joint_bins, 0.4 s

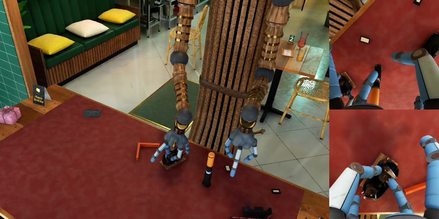R joints 6 10 -42 70 -5 -77 157, 549 -51 74, 11 -16 -98, -50 -86 8, 26, tips 0 -21 178, 115 0 177, 0 25 178, -117 0 176. L joints -6 -8 13 104 2 -96 -90, 475 301 192, 0 0 -100, -12 99 0, 55, tips 0 38 179, 145 0 158, 0 -37 179, -146 0 157. Torso joints 702. Base. Camera 1633 504 1267, -71 -40 -58, -51 86 4

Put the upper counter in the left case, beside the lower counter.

127 129 128 126 129 129 129 15 128 128 128 128 128 128 128 128 128 128 128 128 128 128 128 128 128 128 128 72 128 128 128 128 128 128 128 128 128 128 128 128 128 128 128 128
